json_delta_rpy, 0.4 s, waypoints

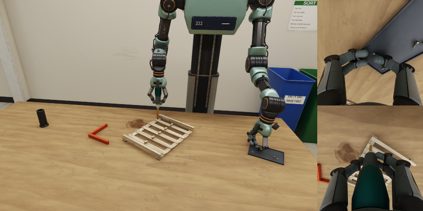R 267 -273 134, 2 -2 -100, -4 100 -2, 22, tips 0 -20 146, 12 20 146, -12 18 146. L 450 230 5, -1 -12 -99, 95 32 -5, 9, tips 0 14 129, 12 -12 130, -12 -12 130. Base. Camera 1306 -138 605, -90 -11 -43, -13 99 1

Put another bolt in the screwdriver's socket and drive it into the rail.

{"right": {"position": {"x": -1.2, "y": -0.3, "z": -4.9}, "rotation": {"roll": 0.2, "pitch": 0.1, "yaw": -0.1}, "grip": 0.05, "thumb": {"thumb_x": 0.0, "thumb_y": 25.0, "thumb_z": -11.0}, "index": {"index_x": 0.0, "index_y": -19.0, "index_z": -7.0}, "middle": {"middle_x": 0.0, "middle_y": -17.0, "middle_z": -7.0}}, "left": {"position": {"x": 0.2, "y": -0.2, "z": 0.1}, "rotation": {"roll": 0.1, "pitch": 0.0, "yaw": 0.0}, "index": {"index_x": 0.0, "index_y": -0.3, "index_z": 0.3}, "middle": {"middle_x": 0.0, "middle_y": 0.0, "middle_z": -0.2}}, "base": {"forward": 0.0, "left": -0.1, "turn_left": 0.0}}
